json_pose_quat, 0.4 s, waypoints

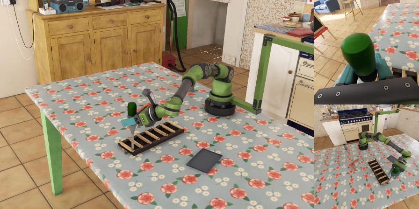R 642 88 164, 45 -77 -45, -87 -50 0, 42. Camera 1245 1129 814, -53 -73 -43, -82 58 2
{"arm": {"position": [0.642, 0.088, 0.164], "rotation": [0.262, 0.737, -0.426, 0.455], "gripper": 0.042}}

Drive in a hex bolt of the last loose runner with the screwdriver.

{"arm": {"position": [0.641, 0.086, 0.164], "rotation": [0.262, 0.737, -0.425, 0.456], "gripper": 0.033}}
